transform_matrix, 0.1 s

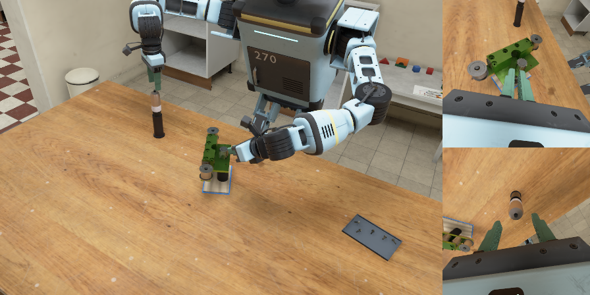R 443 -338 238, 0 -1 -100, -49 -87 1, 59. L 562 76 183, -25 -77 -58, -95 32 -1, 8. Base. Camera 1325 487 861, -68 -41 -61, -53 85 3
right matrix: 0.871 -0.491 -0.001 0.443 -0.491 -0.871 -0.007 -0.338 0.003 0.006 -1.000 0.238; gripper: 0.059
left matrix: -0.195 -0.948 -0.253 0.562 -0.548 0.319 -0.773 0.076 0.813 -0.012 -0.582 0.183; gripper: 0.008
base: 0.000 0.000 0.000

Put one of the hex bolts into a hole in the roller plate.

right matrix: 0.871 -0.491 -0.001 0.443 -0.491 -0.871 -0.006 -0.338 0.002 0.006 -1.000 0.238
left matrix: -0.163 -0.951 -0.264 0.566 -0.479 0.311 -0.821 0.029 0.862 -0.007 -0.506 0.184; gripper: 0.000
